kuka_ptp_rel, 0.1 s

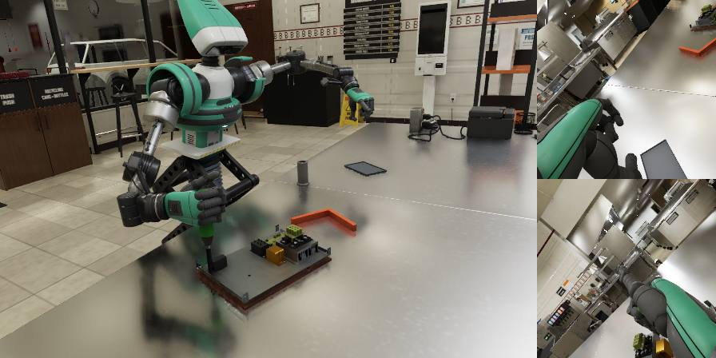R joints 18 42 33 63 122 -65 -1, 531 -542 195, 50 87 2, 86 -49 12, 0, tips 65 95 80, 22 42 74, 5 40 73, -11 38 72, -29 45 75. L joints 135 71 -130 108 102 -35 -4, 558 251 192, 14 -10 -98, -81 56 -17, 29, tips 17 -17 107, 16 -78 108, 6 -44 74, -10 -41 66, -21 -39 60. Torso joints 204. Base. Camera 1034 -1159 484, -51 80 -32, 85 52 -6

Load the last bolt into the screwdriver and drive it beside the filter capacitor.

R: PTP_REL {A1 -0.05, A2 -0.01, A3 0.03, A4 0.07, A5 0.00, A6 0.02, A7 0.03}
